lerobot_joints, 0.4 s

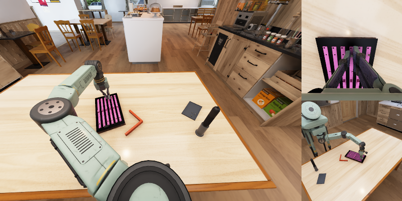R joints -59 99 98 62 78 85 -24, 809 306 40, 4 -1 -100, 37 -93 2, 6. Torso joints 587. Base. Head -2 45. Camera 237 -3 559, 71 -2 -71, -4 -100 0
{"j1.pos": -59.1, "j2.pos": 98.7, "j3.pos": 97.8, "j4.pos": 62.1, "j5.pos": 78.1, "j6.pos": 85.0, "j7.pos": -23.7, "grip.pos": 5, "t1.pos": 586.7, "forward.pos": 0.0, "left.pos": 0.0, "turn_left.pos": 0.0, "pan.pos": -2.0, "tilt.pos": 45.1}

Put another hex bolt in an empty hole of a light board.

{"j1.pos": -58.9, "j2.pos": 98.3, "j3.pos": 98.0, "j4.pos": 62.0, "j5.pos": 78.2, "j6.pos": 84.7, "j7.pos": -23.6, "grip.pos": 5, "t1.pos": 586.6, "forward.pos": 0.0, "left.pos": 0.0, "turn_left.pos": 0.0, "pan.pos": -2.0, "tilt.pos": 45.1}
